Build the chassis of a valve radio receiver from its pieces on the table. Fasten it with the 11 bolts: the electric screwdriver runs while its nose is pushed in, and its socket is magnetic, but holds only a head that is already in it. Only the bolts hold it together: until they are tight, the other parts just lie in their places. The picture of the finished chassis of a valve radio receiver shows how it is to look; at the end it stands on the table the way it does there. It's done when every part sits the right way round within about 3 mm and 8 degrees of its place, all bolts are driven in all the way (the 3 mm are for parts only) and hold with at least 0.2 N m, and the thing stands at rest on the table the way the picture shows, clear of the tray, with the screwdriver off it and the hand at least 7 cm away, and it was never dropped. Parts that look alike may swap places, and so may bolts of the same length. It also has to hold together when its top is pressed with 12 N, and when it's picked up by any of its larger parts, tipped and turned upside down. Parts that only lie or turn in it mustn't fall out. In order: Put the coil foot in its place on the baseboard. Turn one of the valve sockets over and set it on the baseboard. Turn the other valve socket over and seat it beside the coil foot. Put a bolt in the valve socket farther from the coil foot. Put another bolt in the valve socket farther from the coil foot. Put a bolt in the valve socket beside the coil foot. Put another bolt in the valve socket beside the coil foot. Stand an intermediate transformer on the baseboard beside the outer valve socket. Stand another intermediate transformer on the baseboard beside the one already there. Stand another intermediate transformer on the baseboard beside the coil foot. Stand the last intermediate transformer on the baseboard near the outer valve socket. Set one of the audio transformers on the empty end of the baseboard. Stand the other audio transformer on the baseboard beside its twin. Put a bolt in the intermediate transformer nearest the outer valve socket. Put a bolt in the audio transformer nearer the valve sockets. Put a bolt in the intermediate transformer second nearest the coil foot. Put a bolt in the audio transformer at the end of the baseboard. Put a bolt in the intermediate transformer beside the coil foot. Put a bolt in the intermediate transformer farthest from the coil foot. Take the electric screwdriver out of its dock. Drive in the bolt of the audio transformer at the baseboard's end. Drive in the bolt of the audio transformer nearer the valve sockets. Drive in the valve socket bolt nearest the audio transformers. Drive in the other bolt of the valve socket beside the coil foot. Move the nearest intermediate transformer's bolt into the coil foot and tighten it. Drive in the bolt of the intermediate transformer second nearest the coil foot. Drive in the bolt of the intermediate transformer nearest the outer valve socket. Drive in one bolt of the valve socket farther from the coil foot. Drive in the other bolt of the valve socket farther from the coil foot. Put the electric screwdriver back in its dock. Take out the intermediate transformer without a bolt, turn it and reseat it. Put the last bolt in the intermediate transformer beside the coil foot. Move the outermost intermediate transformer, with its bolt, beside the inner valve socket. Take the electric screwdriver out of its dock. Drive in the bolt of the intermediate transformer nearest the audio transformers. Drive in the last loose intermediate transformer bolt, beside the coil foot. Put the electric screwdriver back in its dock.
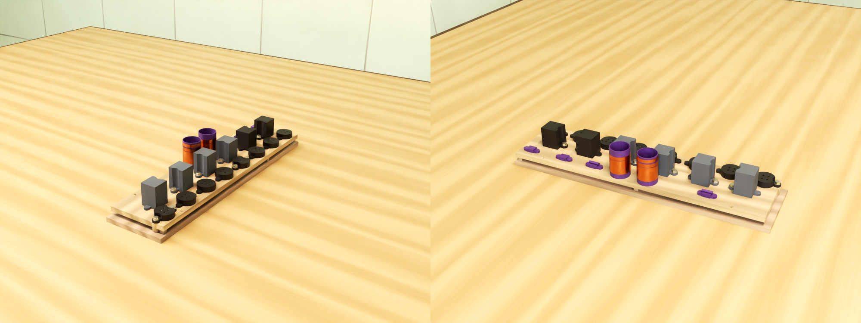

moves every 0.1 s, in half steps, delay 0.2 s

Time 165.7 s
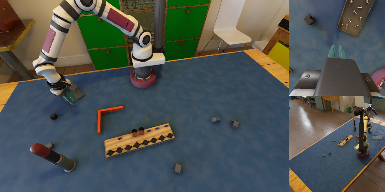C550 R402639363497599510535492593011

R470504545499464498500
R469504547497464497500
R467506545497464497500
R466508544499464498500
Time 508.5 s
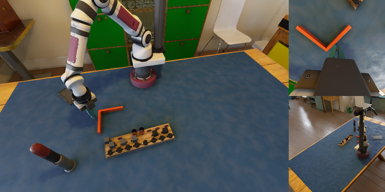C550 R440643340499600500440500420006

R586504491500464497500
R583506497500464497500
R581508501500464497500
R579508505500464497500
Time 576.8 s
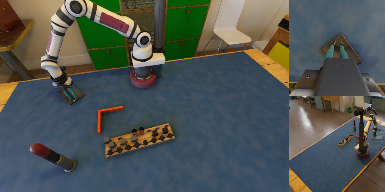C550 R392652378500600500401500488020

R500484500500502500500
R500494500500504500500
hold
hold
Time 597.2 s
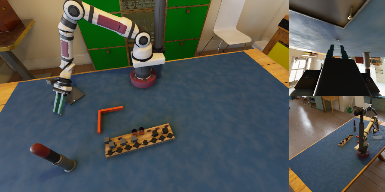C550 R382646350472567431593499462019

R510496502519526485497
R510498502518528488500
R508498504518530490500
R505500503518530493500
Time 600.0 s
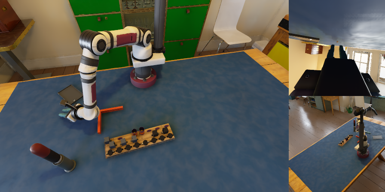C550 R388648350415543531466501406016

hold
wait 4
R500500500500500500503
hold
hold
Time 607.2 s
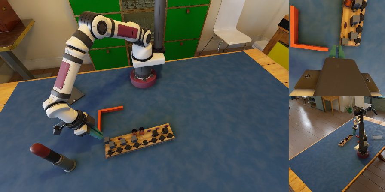C550 R449645316529596503524496403006

hold
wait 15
R502500496
R507500486
R509502480
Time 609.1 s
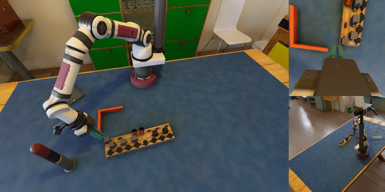C550 R449645316529596503524496403006

R510500474
R508500478
R506502485
R504500492
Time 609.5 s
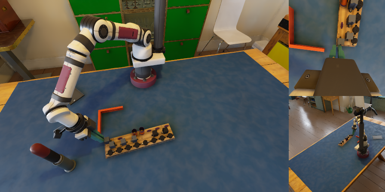C550 R450645312529596503524496403006

R503500497
R500502500
hold
hold
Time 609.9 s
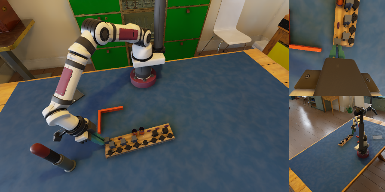C550 R451645310529596503524496403006

R501502502
hold
hold
R499500498
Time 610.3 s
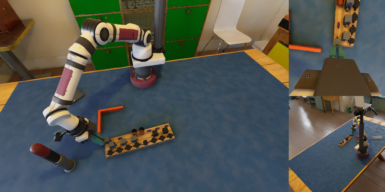C550 R451646310529596503524496403006

R499502498
R500504500
hold
R501504502
hold
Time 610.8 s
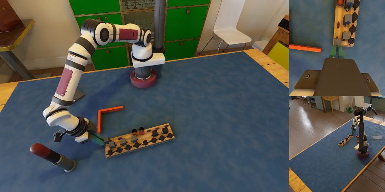C550 R451646310529596503524496403006

hold
hold
hold
hold
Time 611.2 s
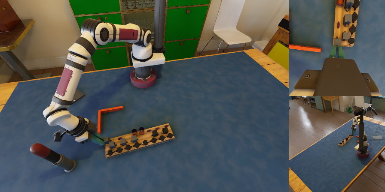C550 R451646310529596503524495403006

R501500502
R501498502
R501496502
hold
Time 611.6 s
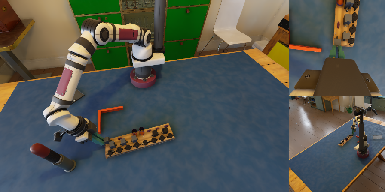C550 R451646310529596503524496403006

R498500501
R497504500
R499504498
R500504500
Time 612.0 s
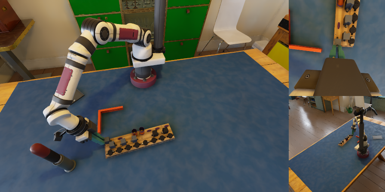C550 R451646310529596503524496403006

hold
R500502500
hold
hold
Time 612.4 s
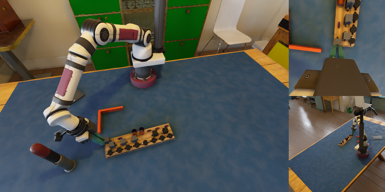C550 R451646310529596503524496403006

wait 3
R498500501
R498502501
R500504500
hold
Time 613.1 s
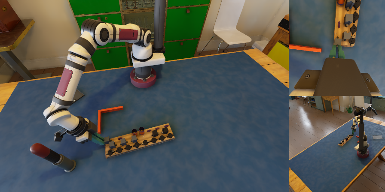C550 R451646310529596503524496403006

R499504498
hold
hold
hold
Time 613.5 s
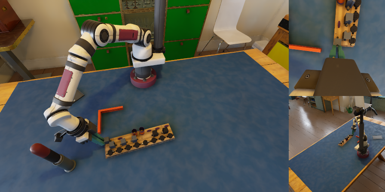C550 R451647310529596503524496403006

hold
hold
hold
hold
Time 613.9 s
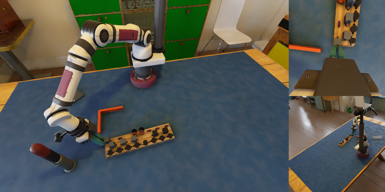C550 R451647310529596503524496403006

hold
hold
hold
hold
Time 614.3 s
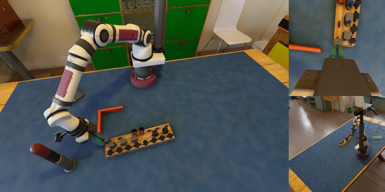C550 R451647310529596503524496403006

hold
hold
hold
hold
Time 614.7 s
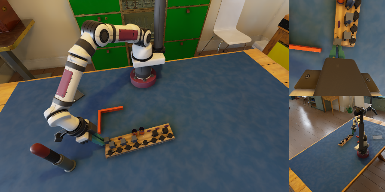C550 R451647310529596503524496403006

hold
hold
hold
hold
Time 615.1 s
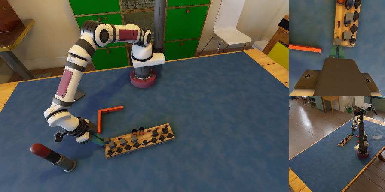C550 R451647310529596503524496403006

hold
hold
hold
hold
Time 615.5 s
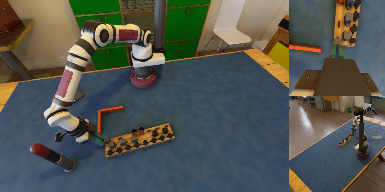C550 R451647310529596503524496403006

hold
hold
hold
hold
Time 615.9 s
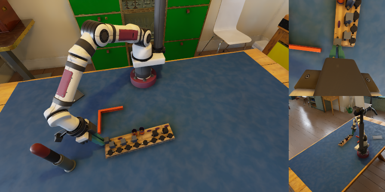C550 R451647310529596503524496403006

hold
hold
hold
hold
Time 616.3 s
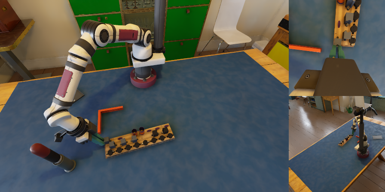C550 R451647310529596503524496403006

hold
hold
hold
hold
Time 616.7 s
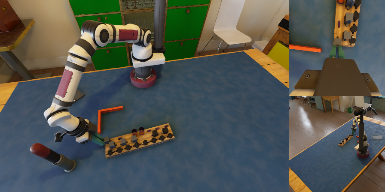C550 R451647310529596503524496403006

hold
hold
hold
hold
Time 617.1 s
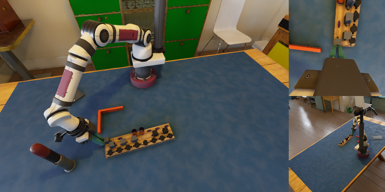C550 R451647310529596503524496403006

hold
hold
hold
R500500500500500500514
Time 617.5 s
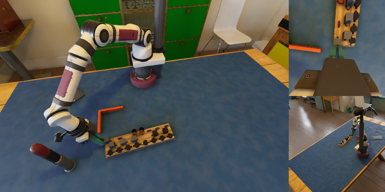C550 R451647310529596503524496403006

R500500500500500500504
hold
hold
hold
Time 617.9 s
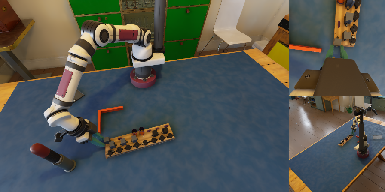C550 R451647310529596503524496403012

hold
R500490500
R500468500
R501452504500504500500
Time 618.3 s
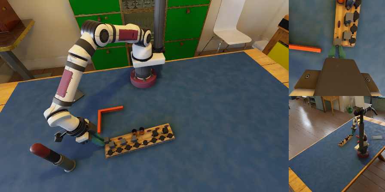C550 R451647310529596503524496403010

R500448513500514497500
R495454519499524496500
R491462523499532493500
R489470522499534493540
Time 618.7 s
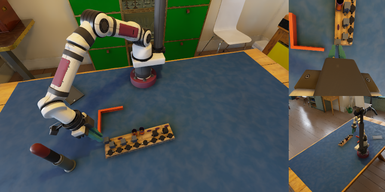C550 R451637312530596500517495402010

R488476520499534493540
R486478514499534493540
R483480511499534493540
R481482505501534494529
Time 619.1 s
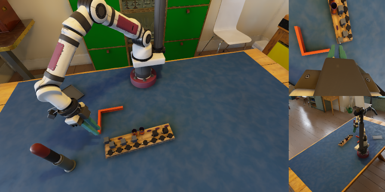C550 R448631316533594491492493401020

R480482501499534496500
R477482498498534494500
R476482493498534494500
R474484490499534493500
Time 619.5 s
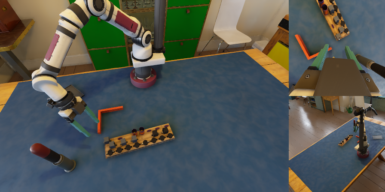C550 R444627317533592481466493406056

R472484484499534493500
R468484480498536494500
R465486477499534496500
R466486474498534494500
